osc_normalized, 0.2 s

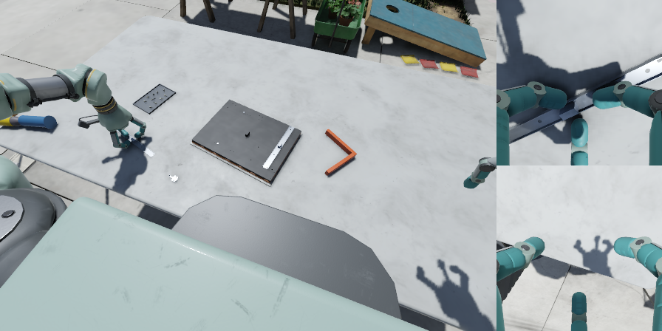R 383 -343 1029, -1 0 -100, -16 -99 0, 79, tips 0 -48 146, 41 24 146, -41 24 146. L 400 582 765, 0 -1 -100, 30 95 -1, 29, tips 0 23 133, 19 -11 133, -20 -11 132. Base. Head 20 59. Camera 89 24 1377, 49 18 -85, 34 -94 0

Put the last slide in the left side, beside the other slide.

[0.000, 0.000, 0.000, 0.000, 0.000, 0.000, -0.12, 0.000, 0.000, 0.000, 0.000, 0.000, 0.000, 0.000, 0.000, 0.000, 0.001, -0.002, -0.008, 0.000, 0.000, 0.000, 0.57, 0.000, 0.000, 0.000, 0.000, 0.000, 0.000, 0.000, 0.000, 0.000, 0.000, 0.000, 0.000, 0.000, 0.000]
